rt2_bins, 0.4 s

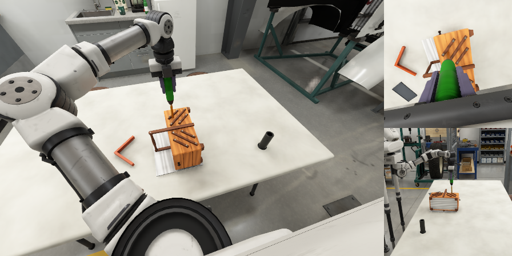R 766 -70 319, 0 0 -100, -2 -100 0, 32. Base. Head -16 49. Camera 245 -21 669, 63 -18 -76, -27 -96 0

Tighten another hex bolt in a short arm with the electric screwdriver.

0 128 128 128 128 128 128 202 128 128 128 128 128
